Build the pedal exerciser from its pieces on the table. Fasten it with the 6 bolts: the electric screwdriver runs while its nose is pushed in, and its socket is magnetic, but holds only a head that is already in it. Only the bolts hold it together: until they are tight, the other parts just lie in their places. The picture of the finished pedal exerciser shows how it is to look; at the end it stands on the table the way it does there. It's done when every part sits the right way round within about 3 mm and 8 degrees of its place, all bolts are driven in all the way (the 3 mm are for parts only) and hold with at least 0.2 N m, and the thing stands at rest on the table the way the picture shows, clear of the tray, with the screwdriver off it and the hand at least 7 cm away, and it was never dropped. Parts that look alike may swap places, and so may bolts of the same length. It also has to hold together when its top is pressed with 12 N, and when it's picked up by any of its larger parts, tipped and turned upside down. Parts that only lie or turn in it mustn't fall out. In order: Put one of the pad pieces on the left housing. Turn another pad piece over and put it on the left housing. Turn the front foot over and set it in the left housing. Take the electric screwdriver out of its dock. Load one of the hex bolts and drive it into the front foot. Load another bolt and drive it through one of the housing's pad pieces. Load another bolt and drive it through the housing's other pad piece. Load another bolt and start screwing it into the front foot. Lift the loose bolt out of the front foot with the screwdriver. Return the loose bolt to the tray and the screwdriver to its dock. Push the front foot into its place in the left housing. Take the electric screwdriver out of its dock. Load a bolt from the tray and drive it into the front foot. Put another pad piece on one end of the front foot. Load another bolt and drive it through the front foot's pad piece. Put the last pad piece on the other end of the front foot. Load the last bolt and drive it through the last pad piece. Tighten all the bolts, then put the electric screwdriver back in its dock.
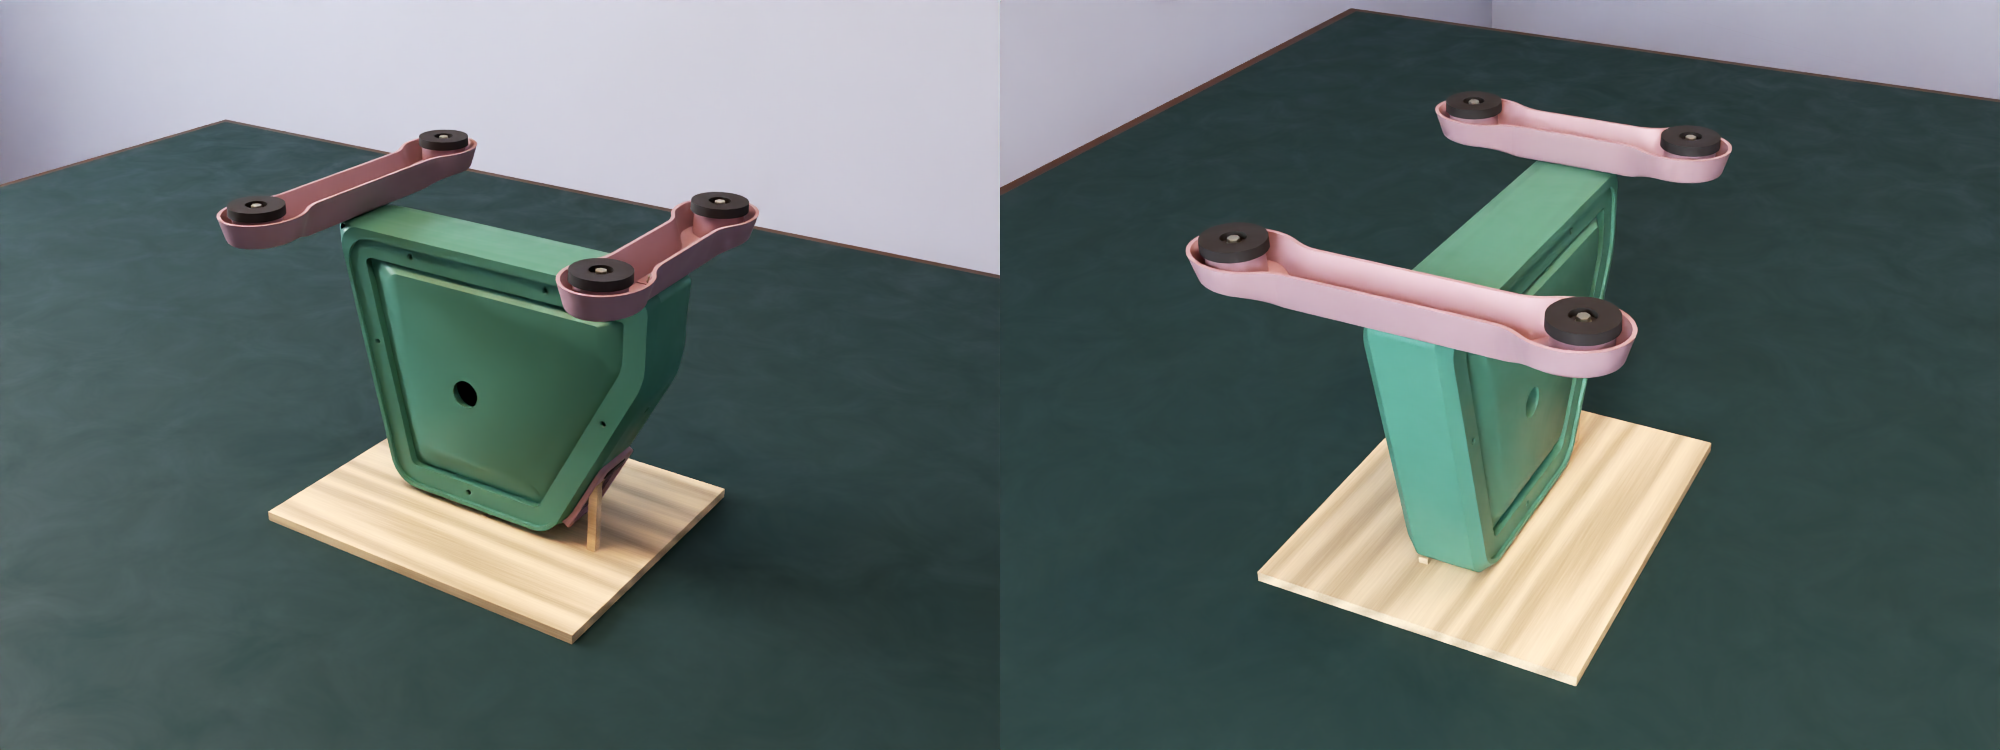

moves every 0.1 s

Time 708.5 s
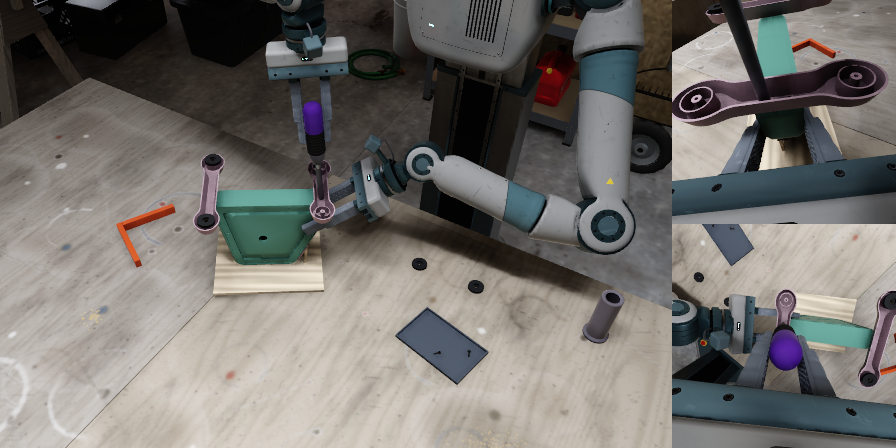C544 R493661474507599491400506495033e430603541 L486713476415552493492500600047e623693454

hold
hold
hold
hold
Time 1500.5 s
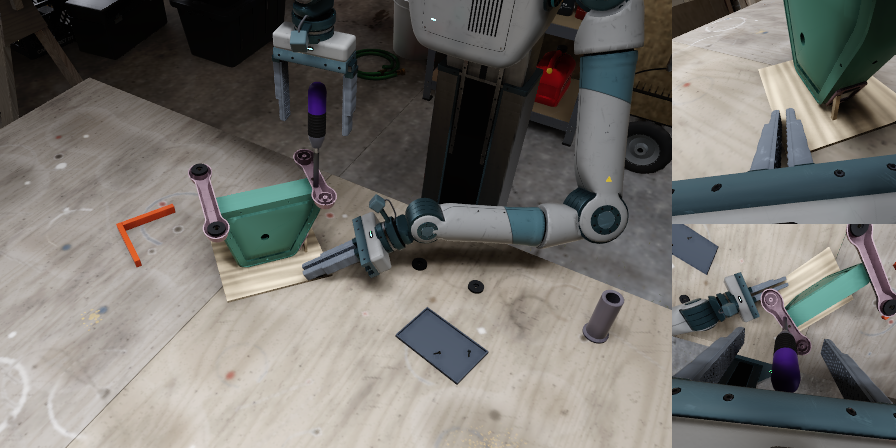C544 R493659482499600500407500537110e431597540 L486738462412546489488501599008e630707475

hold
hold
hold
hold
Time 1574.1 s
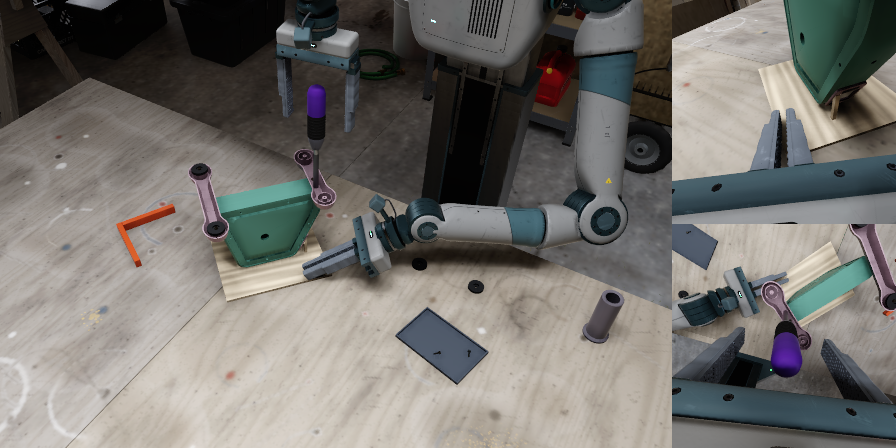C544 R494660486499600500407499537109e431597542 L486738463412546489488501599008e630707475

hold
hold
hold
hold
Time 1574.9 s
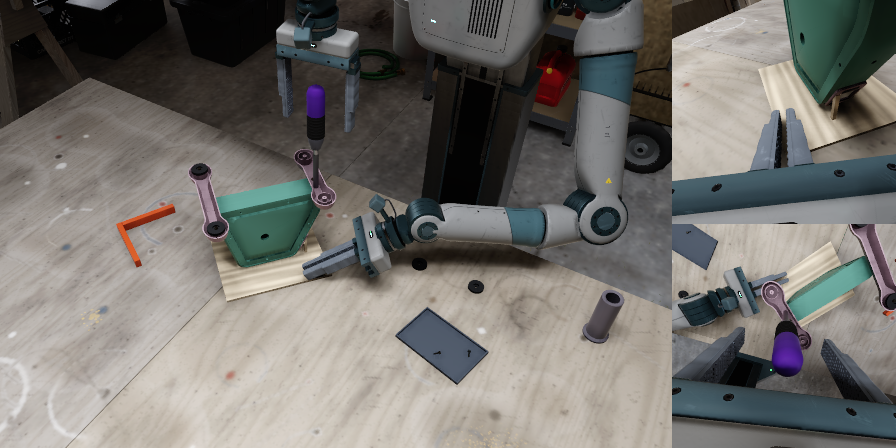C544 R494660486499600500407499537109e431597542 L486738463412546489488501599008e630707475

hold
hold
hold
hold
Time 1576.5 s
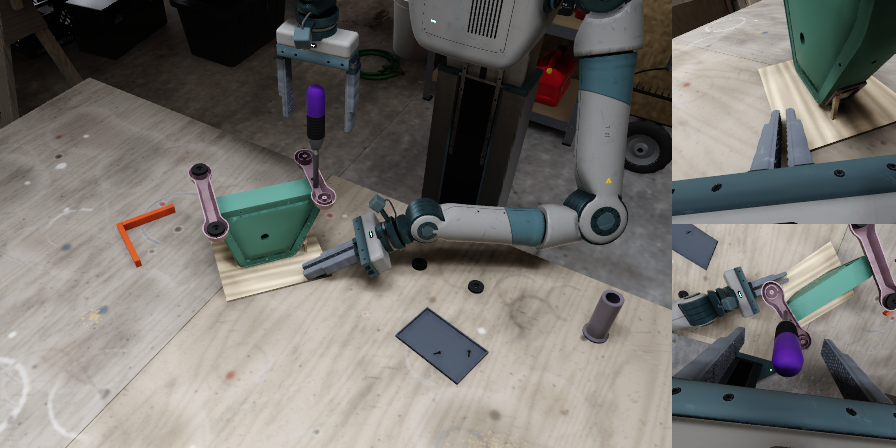C544 R494660486499600500407499537109e431597542 L486738463412546489488501599008e630707475

hold
hold
hold
hold
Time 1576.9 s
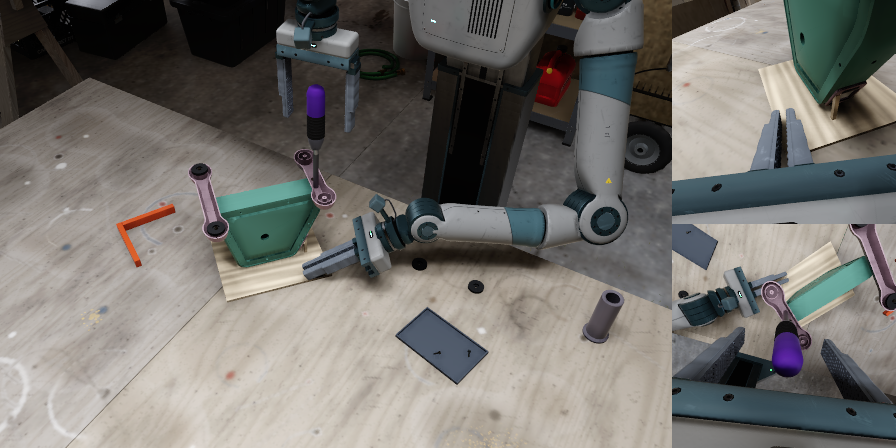C544 R494660486499600500407499537109e431597542 L486738463412546489488501599008e630707475

hold
hold
hold
hold
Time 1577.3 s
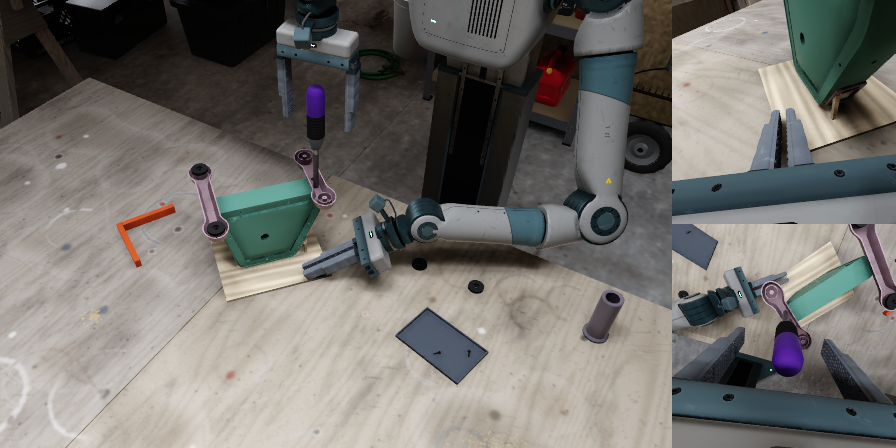C544 R494660486499600500407499537109e431597542 L486738463412546489488501599008e630707475

hold
hold
hold
hold
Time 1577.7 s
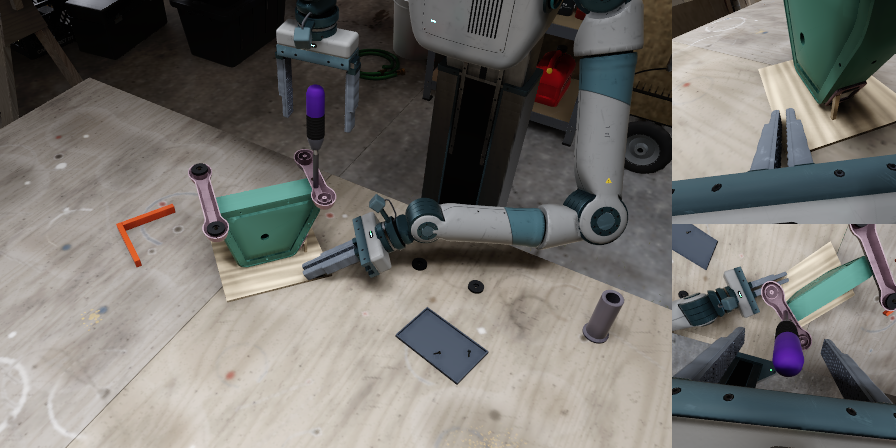C544 R494660486499600500407499537109e431597542 L486738463412546489488501599008e630707475

hold
hold
hold
hold
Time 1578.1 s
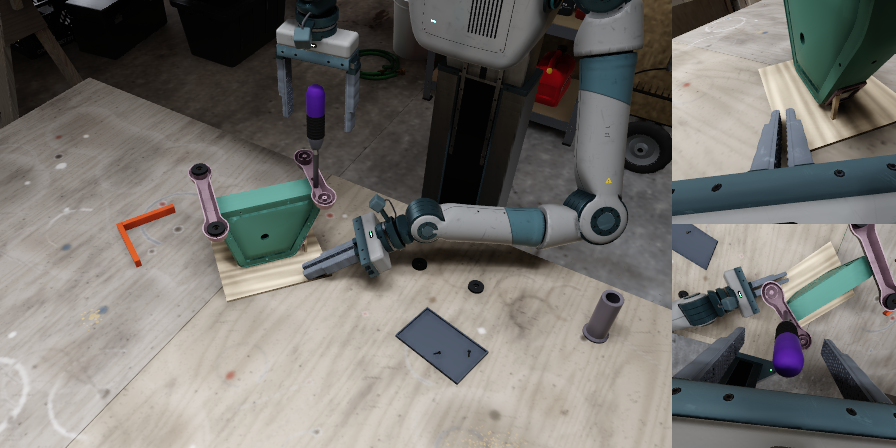C544 R494660486499600500407499537109e431597542 L486738463412546489488501599008e630707475

hold
hold
hold
hold
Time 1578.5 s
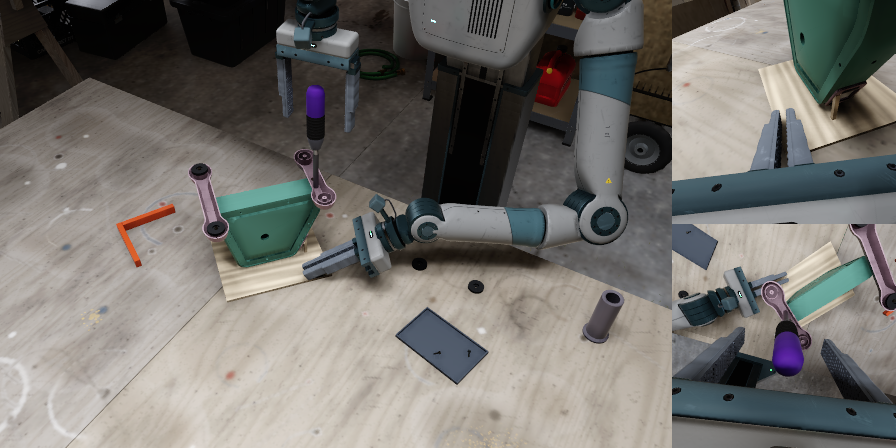C544 R494660486499600500407499537109e431597542 L486738463412546489488501599008e630707475

hold
hold
hold
hold
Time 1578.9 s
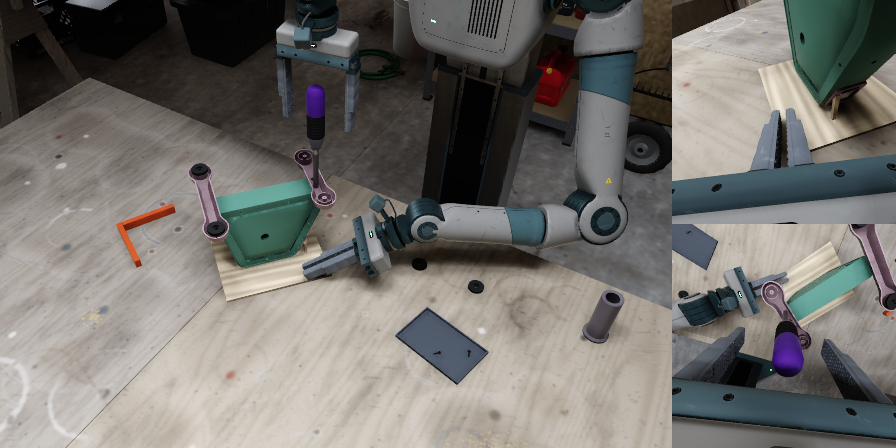C544 R494660486499600500407499537109e431597542 L486738463412546489488501599008e630707475

hold
R499500499500500500460
R499500498499501501460
R498500497497501502464
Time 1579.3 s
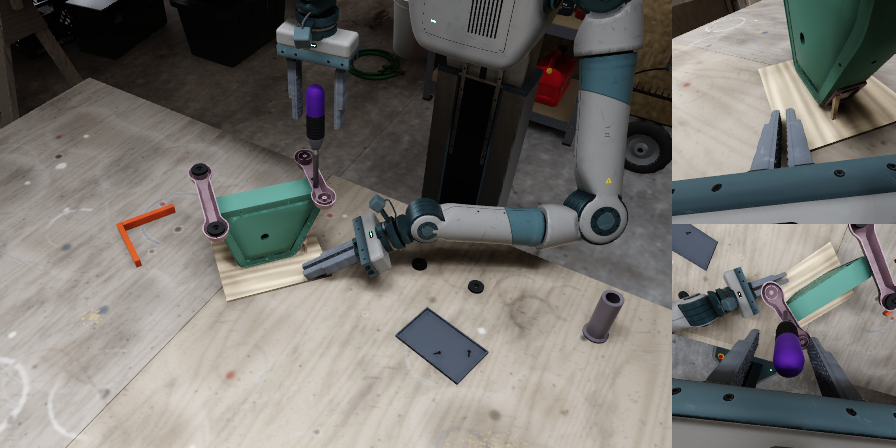C544 R494660485499600500407499538069e431596541 L486738463412546489488501599008e630707475

R498500497496501502500
R497500498496501502500
hold
R498500499
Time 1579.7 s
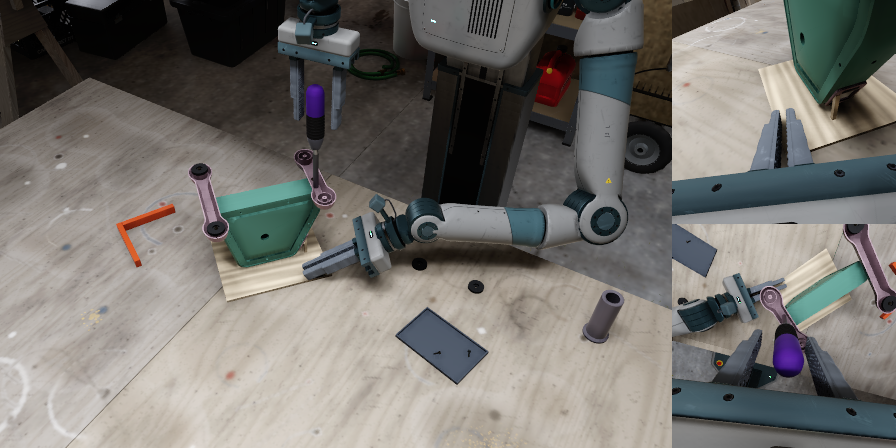C544 R493659485497600496408499538062e431596542 L486738463412546489488501599008e630707475

hold
hold
R499501499500500500460
R499501499500500500460
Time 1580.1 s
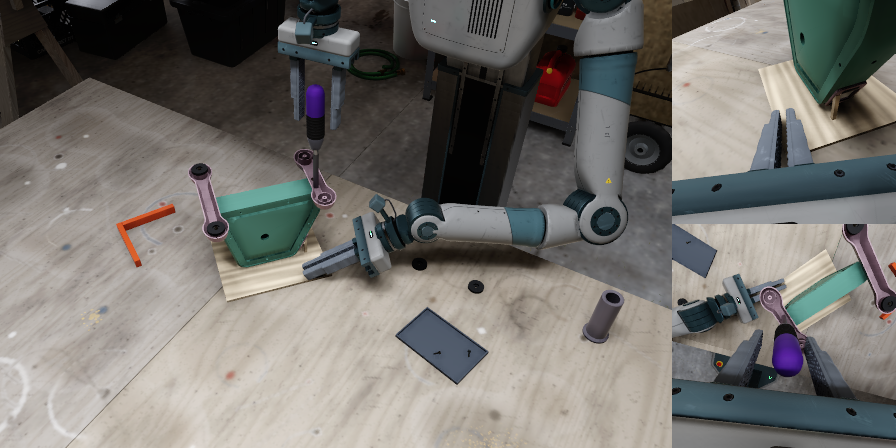C544 R493659485497600495408499539044e431596542 L486738463412546489488501599008e630707475

R499501499500500500460
R499500500500500500490
R499500500500500501490
R499501500501500501490
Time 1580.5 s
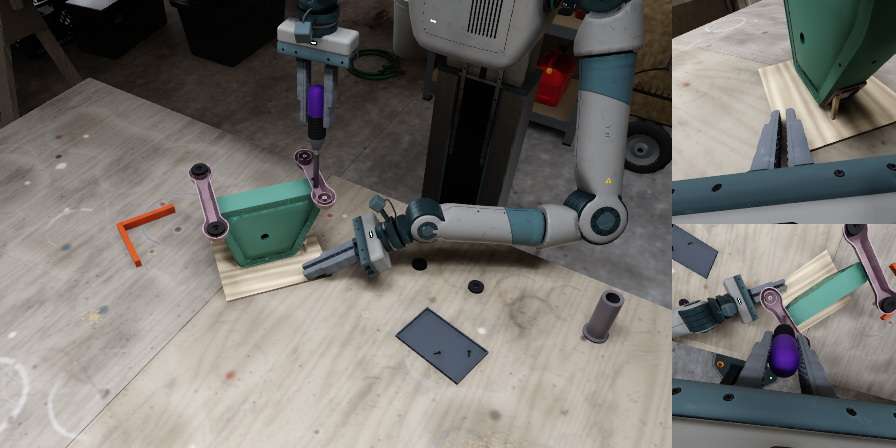C544 R493659485497600495408500539033e430596543 L486738463412546489488501599008e630707475

hold
hold
R499501500501500501500
hold
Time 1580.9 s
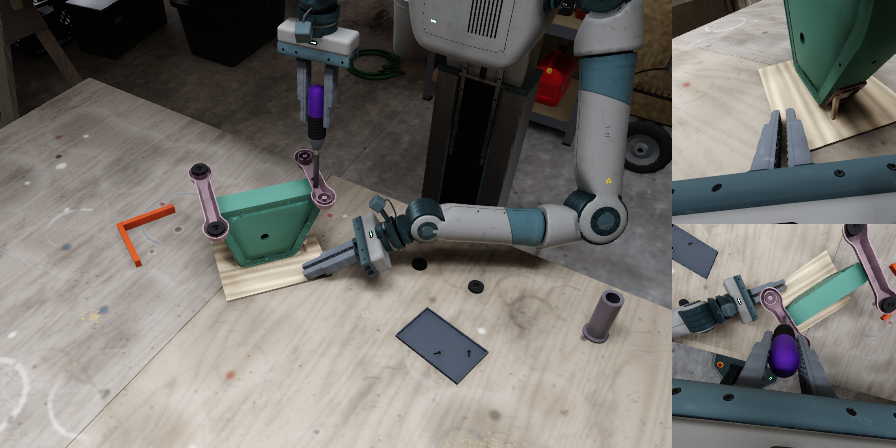C544 R493659485497600494408500538033e430596543 L486738463412546489488501599008e630707475

hold
hold
hold
hold
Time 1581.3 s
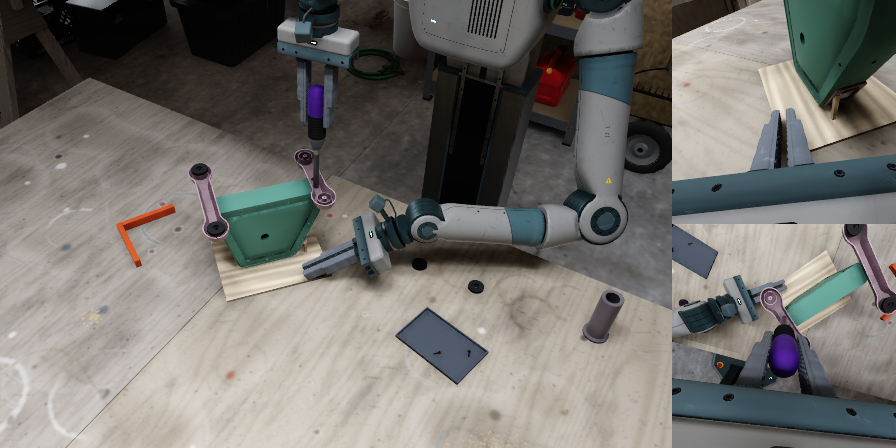C544 R493659485497600494408499538033e430596543 L486738463412546489488501599008e630707475

R499500500
hold
hold
hold
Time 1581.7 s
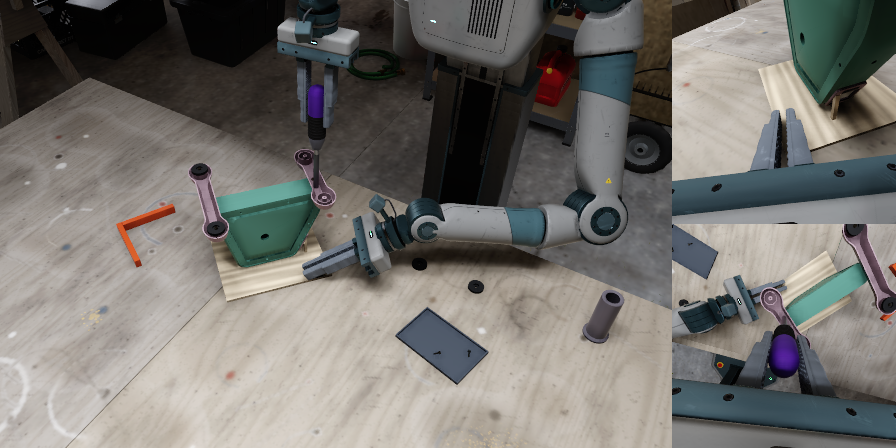C544 R493659485497600494408499538033e430596543 L486738463412546489488501599008e630707475

R499500500501500500500
R497500500500500498500
R495500500500500497500
R493500501
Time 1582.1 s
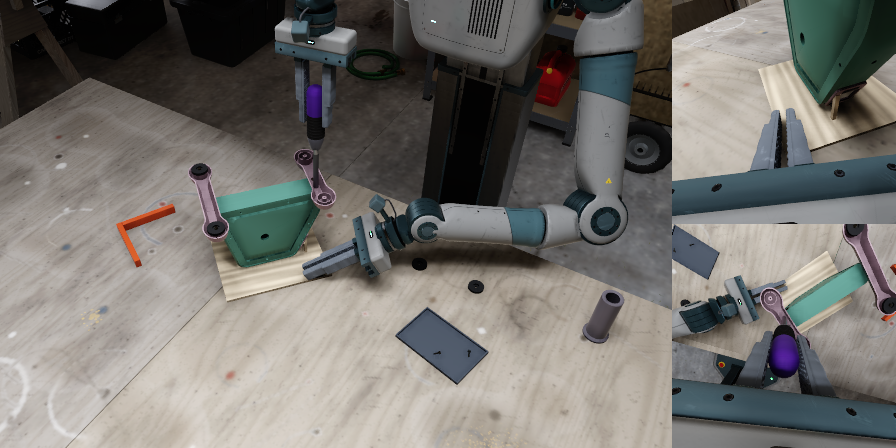C544 R492659485499600494408501538033e429597544 L486738463412546489488501599008e630707475

R493500501
R494500501501500499500
hold
hold
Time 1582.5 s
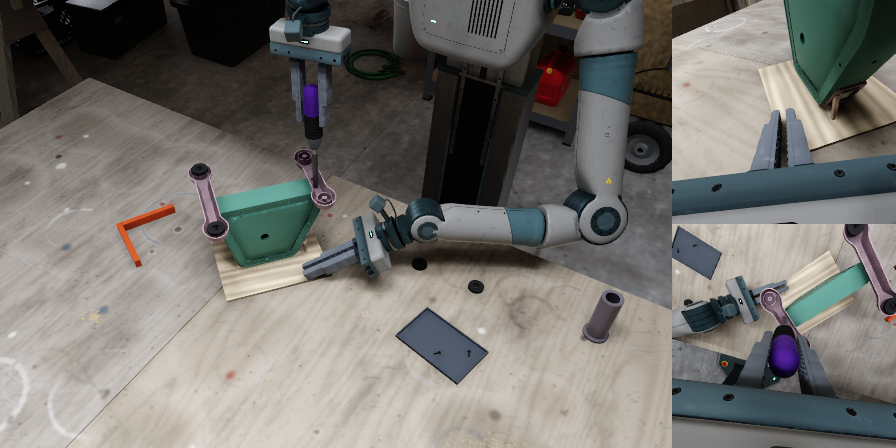C544 R492659485501600493408504538033e428598546 L486738463412546489488501599008e630708475

R497500500
hold
hold
hold
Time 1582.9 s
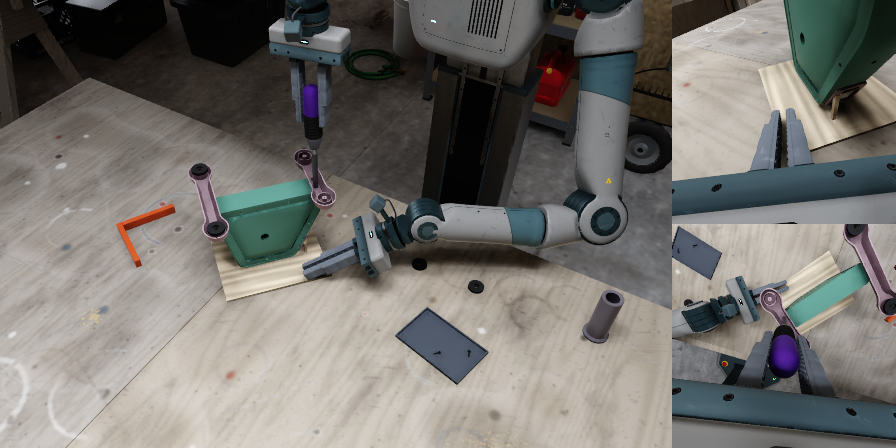C544 R491659485501600493408504538033e428598546 L486738463412546489488501599008e630708475

hold
hold
hold
hold
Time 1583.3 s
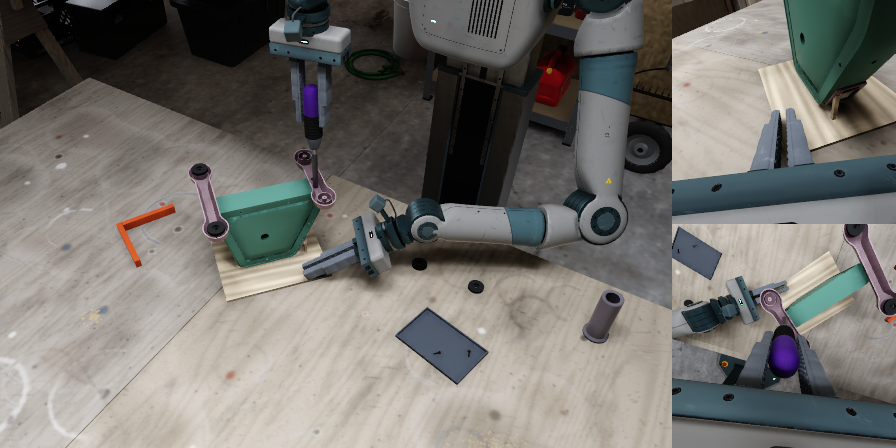C544 R491659485501600493408504538033e428598546 L486738463412546489488501599008e630707475

R497500501501500500500
R495500501501500498500
R494501502501500496500e495502509
R492501502
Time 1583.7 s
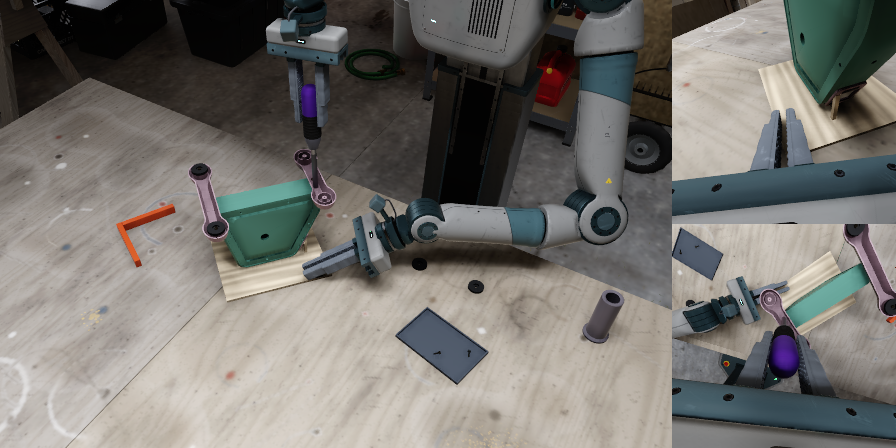C544 R491659485503600493408505538033e427598548 L486738463412546489488501599008e630707475

R492501502
hold
hold
hold
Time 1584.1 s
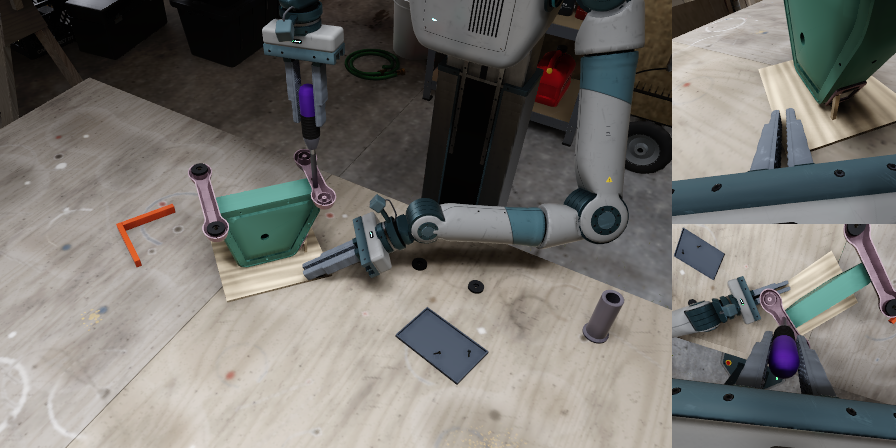C544 R490659485505600492408507538033e426599549 L486738463412545489488501599008e630707475

hold
hold
hold
hold
